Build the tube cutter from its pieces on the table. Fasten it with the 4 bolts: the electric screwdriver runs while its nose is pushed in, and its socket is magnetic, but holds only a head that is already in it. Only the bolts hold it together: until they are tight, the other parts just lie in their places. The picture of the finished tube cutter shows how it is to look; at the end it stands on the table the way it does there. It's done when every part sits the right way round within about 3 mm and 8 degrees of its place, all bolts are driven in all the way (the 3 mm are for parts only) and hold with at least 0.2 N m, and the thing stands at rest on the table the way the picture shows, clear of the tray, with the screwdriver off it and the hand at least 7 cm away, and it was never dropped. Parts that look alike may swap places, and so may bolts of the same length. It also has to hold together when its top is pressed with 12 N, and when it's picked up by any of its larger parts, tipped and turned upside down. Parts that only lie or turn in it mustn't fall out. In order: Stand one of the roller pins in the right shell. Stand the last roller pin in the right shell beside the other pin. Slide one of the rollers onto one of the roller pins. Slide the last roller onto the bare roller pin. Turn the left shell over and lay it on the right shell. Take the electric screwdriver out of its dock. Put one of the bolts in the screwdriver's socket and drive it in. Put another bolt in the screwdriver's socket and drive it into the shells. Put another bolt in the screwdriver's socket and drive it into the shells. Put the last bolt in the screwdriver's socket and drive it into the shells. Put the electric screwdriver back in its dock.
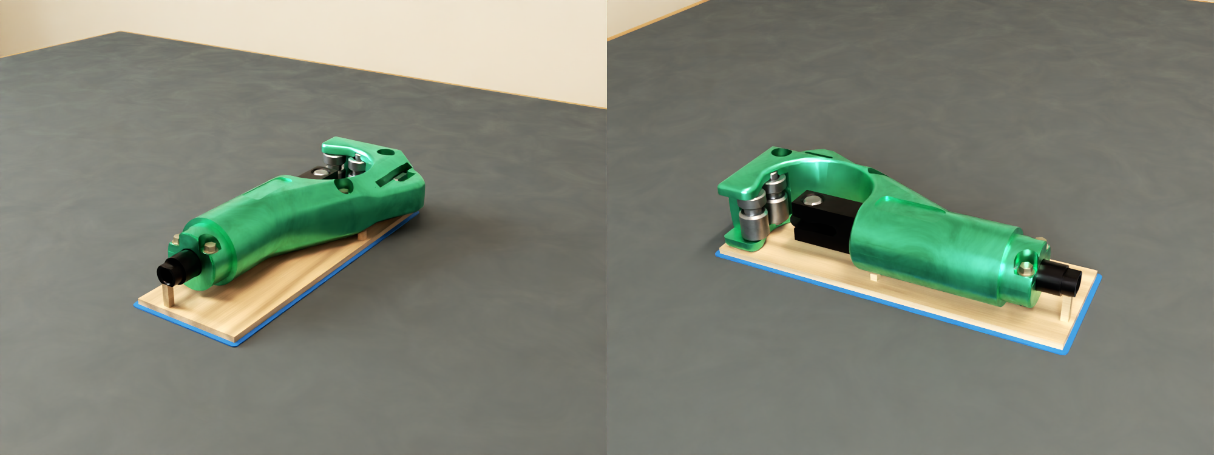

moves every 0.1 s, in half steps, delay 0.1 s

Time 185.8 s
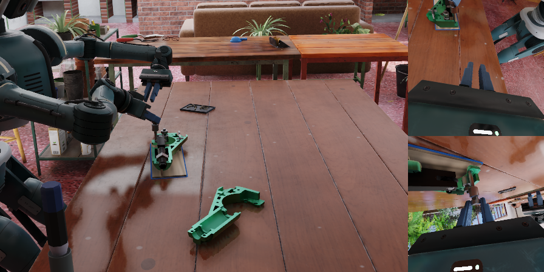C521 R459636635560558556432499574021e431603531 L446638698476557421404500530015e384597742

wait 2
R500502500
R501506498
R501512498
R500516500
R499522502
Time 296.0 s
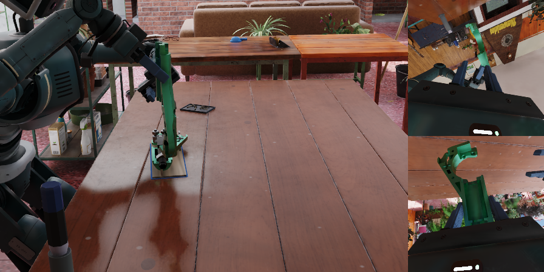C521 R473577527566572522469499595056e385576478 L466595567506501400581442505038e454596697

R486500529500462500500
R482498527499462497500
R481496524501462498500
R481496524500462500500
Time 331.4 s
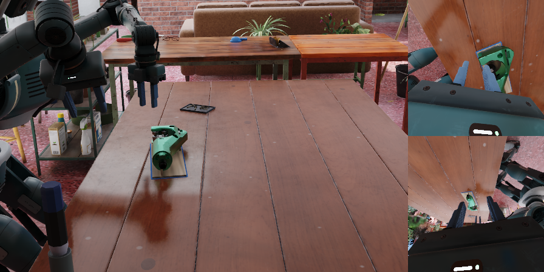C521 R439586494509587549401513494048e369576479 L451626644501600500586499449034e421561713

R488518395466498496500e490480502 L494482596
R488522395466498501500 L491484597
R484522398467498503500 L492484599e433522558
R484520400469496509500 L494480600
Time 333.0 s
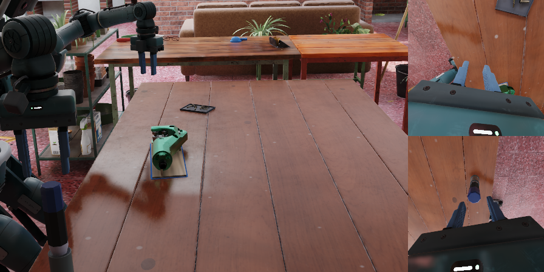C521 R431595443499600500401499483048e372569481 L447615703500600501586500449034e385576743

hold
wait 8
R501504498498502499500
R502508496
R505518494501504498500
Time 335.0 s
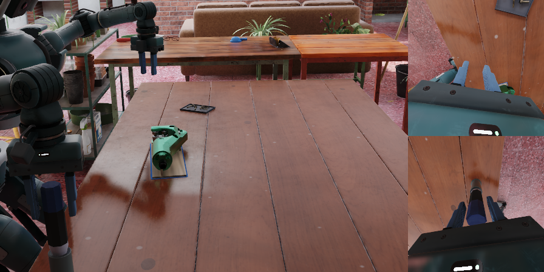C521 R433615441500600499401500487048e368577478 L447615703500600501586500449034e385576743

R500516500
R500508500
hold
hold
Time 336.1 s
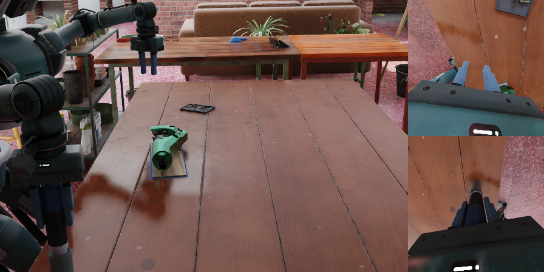C521 R432618441500600500401500487031e367579478 L447615703500600501586500449034e385576743

hold
R502498501
R503496499
R503488499
R502474501
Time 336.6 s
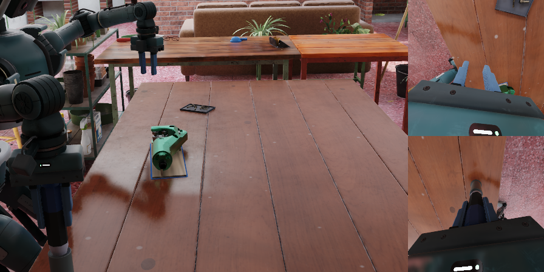C521 R432618441499600500401499487031e367579478 L447615703500600501586500449034e385576743

R501456503
R498438504
R497424501
R498414499
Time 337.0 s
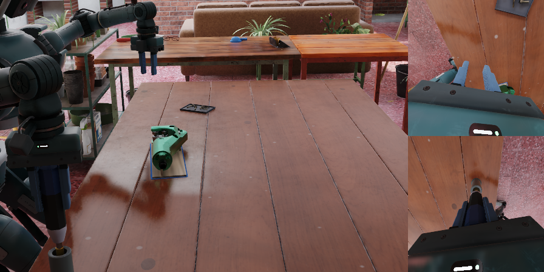C521 R432608441500600500401500487031e369576479 L447615703500600501586500449034e385576743

R501412498
R503420499
R502434501
R502454501
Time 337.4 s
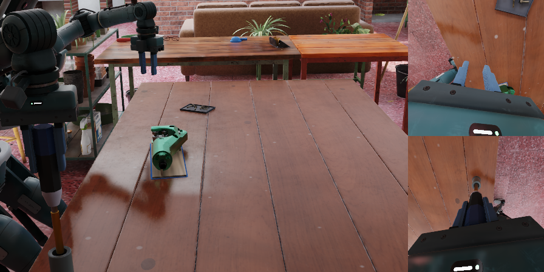C521 R433591441500600500401500487031e375567481 L447615703500600501586500449034e385576743

R502470501
R499484502
hold
R500498500
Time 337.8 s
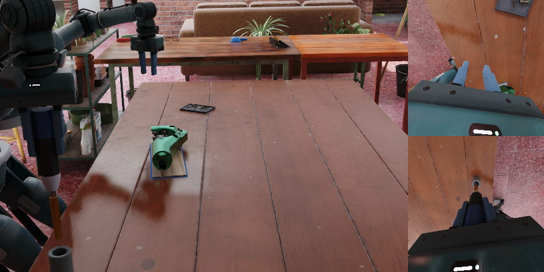C521 R433586441500600500401500487031e378563483 L447615703500600501586500449034e385576743

hold
hold
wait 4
B500502500
B500508500
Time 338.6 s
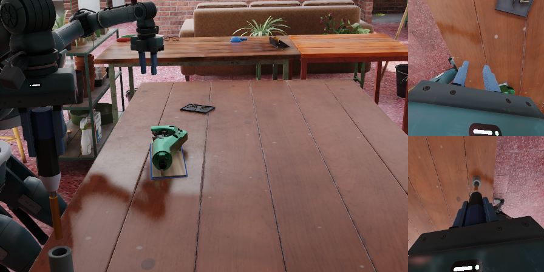C521 R433586441500600500401500487031e378563483 L447615703500600501586500449034e385576743

B500516500
B500524500
B500530500
B501533499
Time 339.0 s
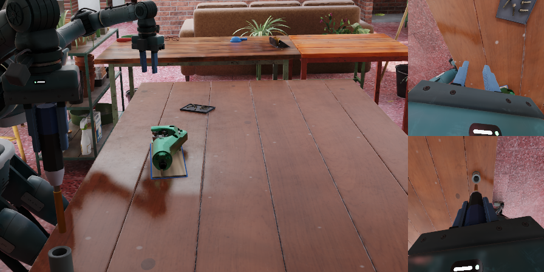C521 R433586448500600500401500487031e378563489 L447615710500600501586500449034e385576749

B501533499
B500530500
B500526500
B500520500
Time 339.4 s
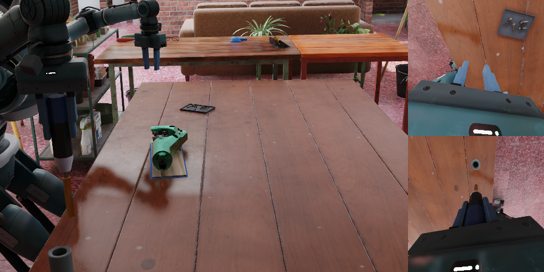C521 R434586462500600499401500488031e378563503 L448615724500600501586500449034e386576762

B500512500
hold
hold
hold
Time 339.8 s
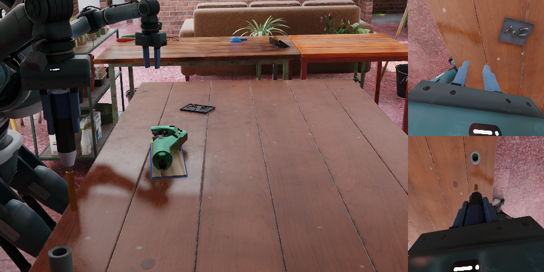C521 R434586466500600499401500488031e379563508 L448615728500600501586500449034e386576768

hold
hold
hold
hold
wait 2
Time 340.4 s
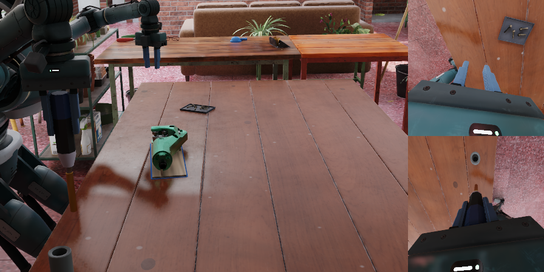C521 R434586466500600500401500488031e379563508 L448615728500600501586500449034e386576768

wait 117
L502500501500498500500
L506500501500494500497
L513500500500486500507
L518500500500480500505
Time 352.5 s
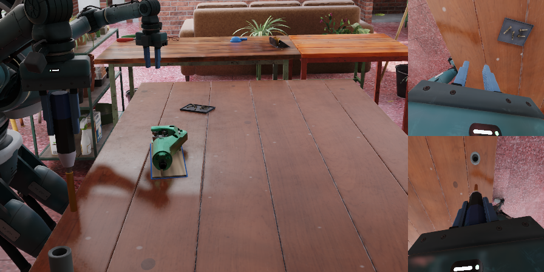C521 R434586466500600500401500488031e379563508 L449615728500600501588500452031e387575768

L522498500500474500500
L529498501500468500496
L532498503500464500500
L534498504500462500497
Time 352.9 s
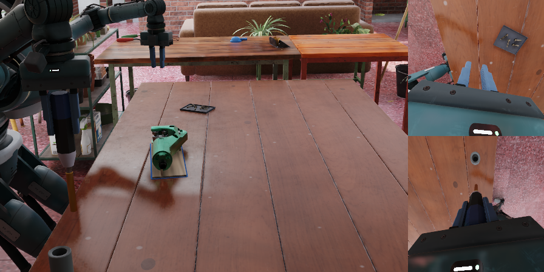C521 R434586466500600500401500488031e379563508 L454615728500600501596500471024e390574766

L534496504501462498500
L537494503501462498496
L537492503500462500500
L535492502500462500497e524482483
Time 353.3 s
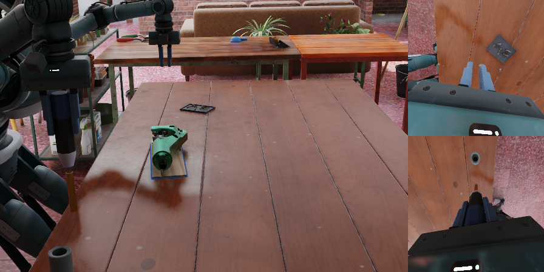C521 R434586466500600500401500488031e379563508 L462614729500600501600500498017e395571764

L534494504500462500500
L534494504501462498497
L535500506501462498500
L535506506500462500500
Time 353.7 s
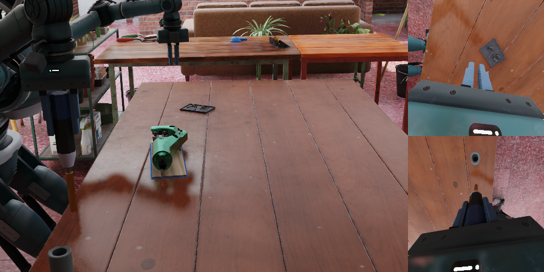C521 R434586466500600500401500488031e379563508 L469612729500600501597500526011e400568760

L534514504500462500500
L533522501500462500500
L532530503501462498500e522498487
L534534504501462498500
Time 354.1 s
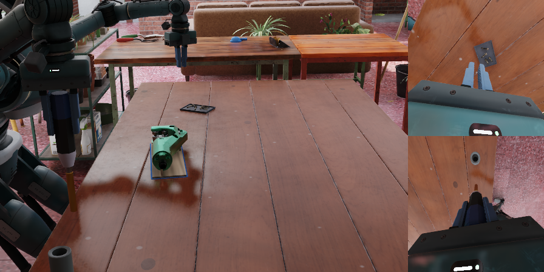C521 R434586466500600500401500488031e379563508 L477616730499600501586500551011e406568757

L533538506500462500500
L532540503500462500500
L535540502500462500500
L537538503501462498500
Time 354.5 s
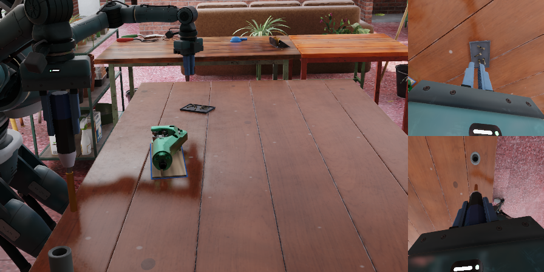C521 R434586466500600500401500488031e378563508 L484624731499600501568500573011e411569754

L536540505501462498500
L534540504501462498500
L532540503500464500500e528510476
L532538503498466499500
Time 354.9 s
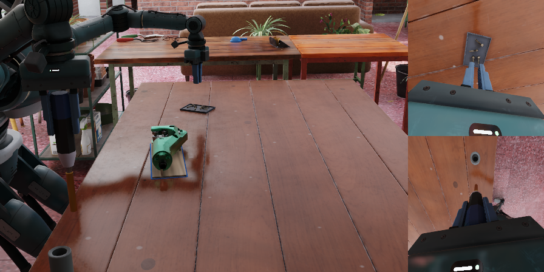C521 R434586466500600500401500488031e378563508 L492632732499600501546499589011e417572749

L529534501498468499500
L523528498500474500500
L516518499501482498500
L511510501501488498500
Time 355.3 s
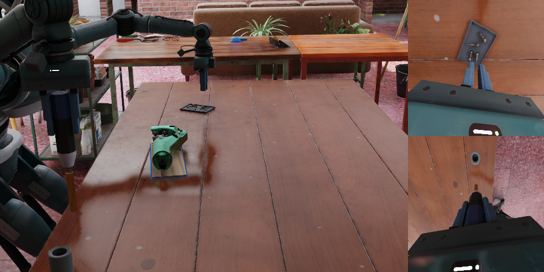C521 R434586466500600500401500488031e378563508 L497639732499600501526500597011e422575744

L504506500
L503502499500498500500
L500500500
hold
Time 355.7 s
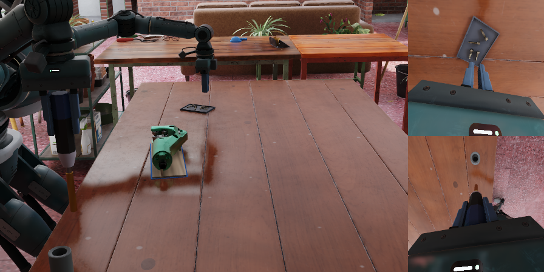C521 R434586466500600500401500488031e378563508 L498640732499600501522499598011e424576743

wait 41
L500502500
L499508502
L501520503
L502534505500502500500
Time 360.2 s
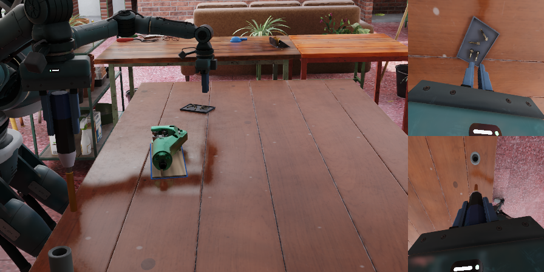C521 R434586466500600500401500488031e378563508 L498640732499600501522499598011e423576743

L502544505500504500500
L503546504
L502544501500502500500
L502538501e505512494
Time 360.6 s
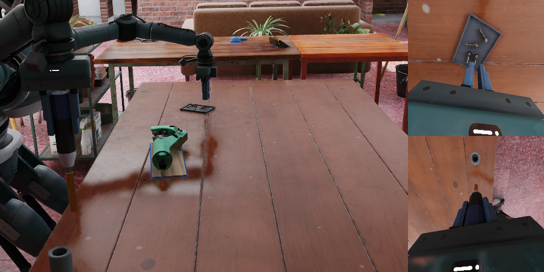C521 R434586466500600500401500488031e378563508 L499649733499600501524499597011e424580743

L502530501
L502522501
L500516500
L499510502
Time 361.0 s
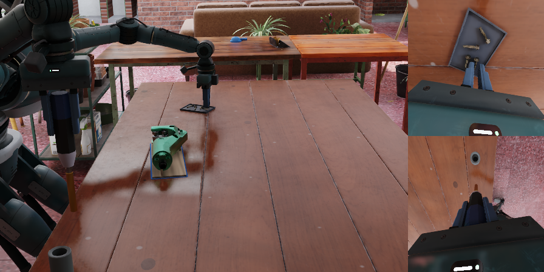C521 R434586466500600500401500488031e378563508 L499655733499600501524499597011e426583742

L500508500
hold
hold
hold
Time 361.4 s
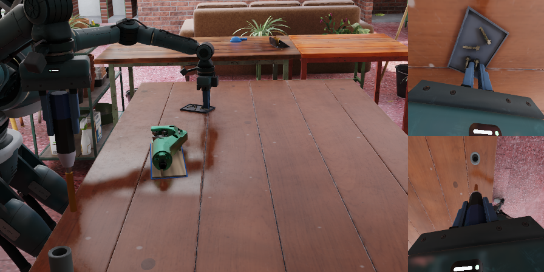C521 R434586466500600500401500488031e378563508 L499657733499600501524499597011e426583741

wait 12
L499500502500502500489
hold
L499500502500500500500
hold
hold
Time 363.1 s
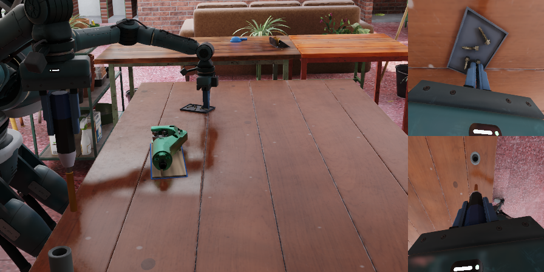C521 R434586466500600500401500488031e378563508 L499657733499600501525499597004e426583742

R500496509 L500492500
R503496520 L500482500
R508496538e483500498 L498470499501504498500
R513496554e477496497 L494464495502506496500
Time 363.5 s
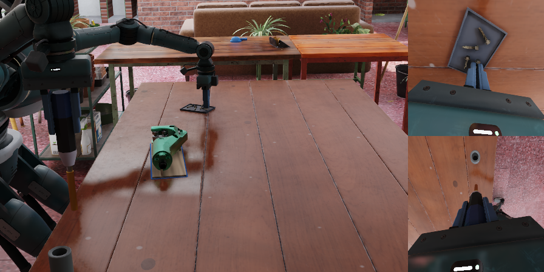C521 R434586468500600499401500488031e377563508 L499655733499600501525499597004e425583742

R516494575e472498497 L489462490504512496500
R517496591e475500496 L488462485506518496500
R517496598 L486472479510526494500e485474512
R522494603 L485480477511530492500
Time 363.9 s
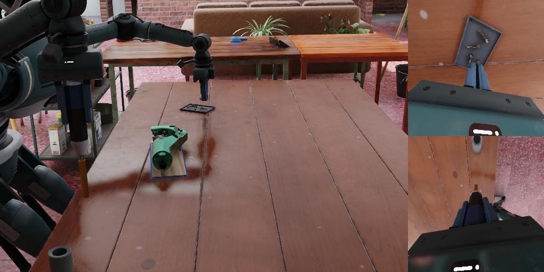C521 R437586482500600499401500488031e372563507 L497647731502600504533496594004e422578745

R522496607 L486488475510532489500
R521500609 L487490473510534489500
R520500607 L485490472510534489500
R521496605 L486490470509534487500
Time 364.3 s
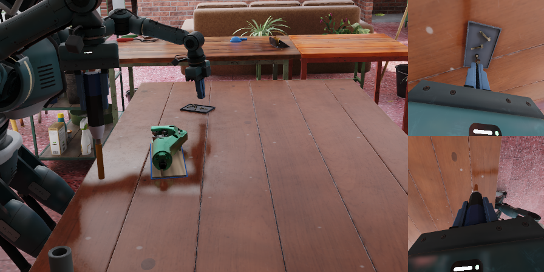C521 R441586504500600499401500488031e372563507 L494644726511599510553486584004e419575748

R524492604 L482490473507534486500e478488518
R523490606 L482488473507534486500
R523492606 L484488474506534488500
R524496604 L485490472506536488500
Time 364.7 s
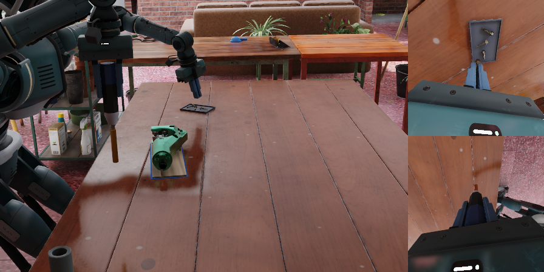C521 R446585525500600499401500488031e377559510 L490642719524596512570474567004e414572752

R523498606 L485490472508536488500
R515500608e535462529 L486490470508534488500
R507502606 L486494470509534491500
R499504603 L487496473511534492500
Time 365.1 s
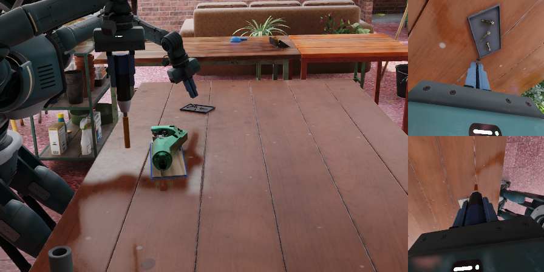C521 R450585547500600499401499488031e384552515 L487639713535593510581465546004e410572755

R491510603e527470531 L484496474512534490500
R482514603 L484494474510534489500
R476512605 L484492474510534489500
R476508605e527466540 L486490475510534489500
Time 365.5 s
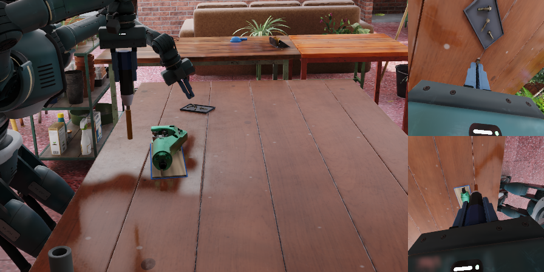C521 R448588568500600499401500488031e389545521 L484638707543590507587456522004e408572756

R476506605 L486490475509534487500
R477506603 L484492474507534486500
R479506604e531466558 L483492471506532488500
R478506605 L484492470506532488500e485500508
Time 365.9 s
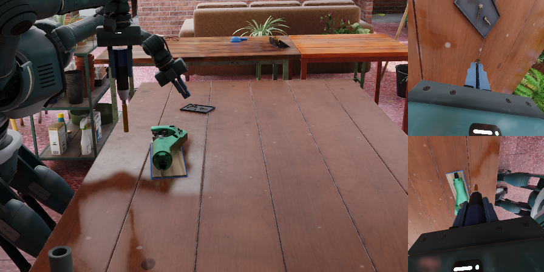C521 R442590590500600499401500488031e395539530 L481636702553585501585447497004e405573759

R479506608 L483496471506532488500
R482508607e535470576 L483498471506534488500
R482508605 L484498470506534488500
R482508603 L482500469508534488500
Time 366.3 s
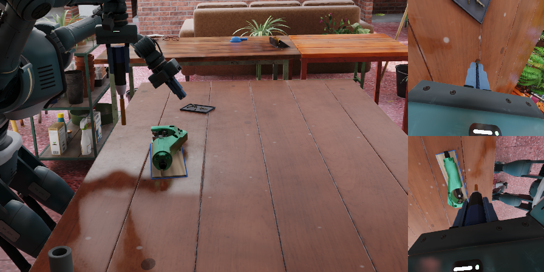C521 R438592611500600499401500488031e402532545 L477636696559580492577441475004e402573760

R483506590e521484573 L481500470510534489500
R490504573 L484498470511534488500
R493502550 L482498469509532487500
R494502533 L482500469509532487500e492520507
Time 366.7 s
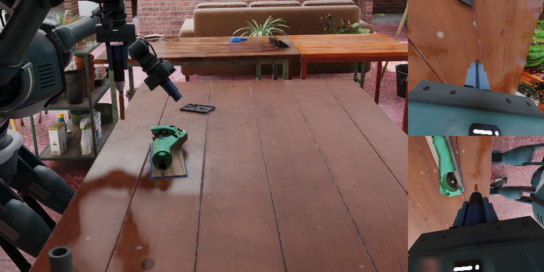C521 R434594630500600499401500488031e407528560 L473635690563576482562437453004e401574762

R496500516 L481500470510532485500
R499498506 L481498470508534484500
L484496470505534485500
L483498471504534484500
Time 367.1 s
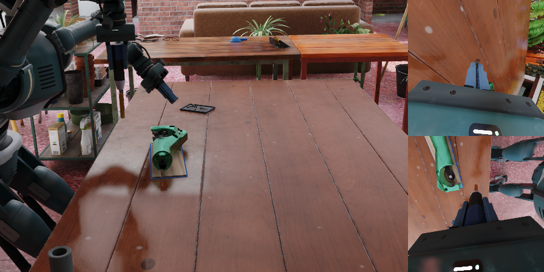C521 R434595634500600499401500488031e408529564 L469635683565570472542435436004e399577763

L482498473502532483500
L480498472502532483500
L481498470503532486500
L481498470503532486500
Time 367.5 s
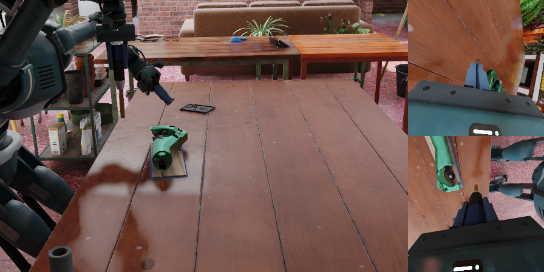C521 R434595634500600499401500488031e408529564 L465635677565563458518433428004e396579765

L481498470504530484500
L481502470505530485500e499512502
Re500494500 L481504470505530485500
L480504472506530483500
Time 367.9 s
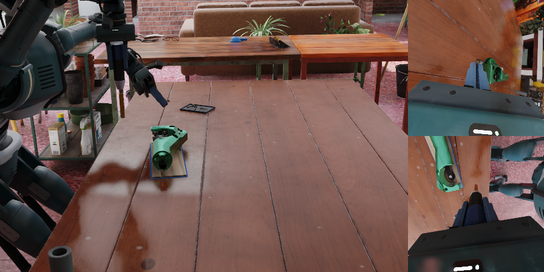C521 R434595634500600499401500488031e408529564 L461635671561558446494435424004e395581765

L479504471505530482500
L479506471505530482500
L479506471503530481500
L479506471501530480500
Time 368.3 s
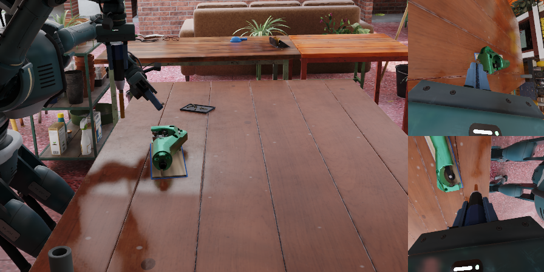C521 R434595634500600499401500488031e408528564 L457636666555553435470440425004e396581765

L479504471500530482500
L479502471498530481500
L479502471497530480500
L479504471496532482500
